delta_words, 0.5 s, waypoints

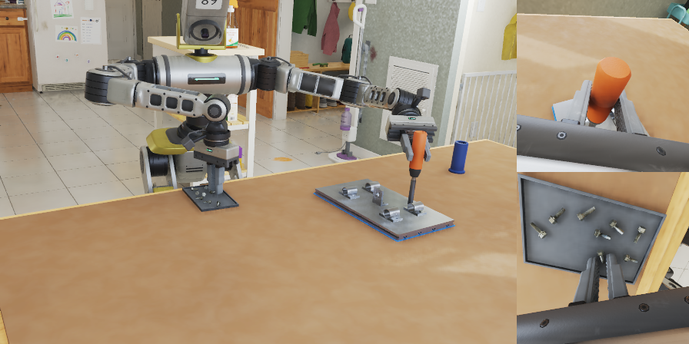R -87 510 1289, 0 100 0, -79 0 61, 12. L 388 370 1199, 0 40 -92, -100 0 0, 30. Base. Camera 1285, 2 34 94, 100 -4 0

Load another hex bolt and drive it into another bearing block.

R right 1 down 1 tipaway 0 close 12 L left 1 down 11 near 2 tipaway 0 close 10 B500500500
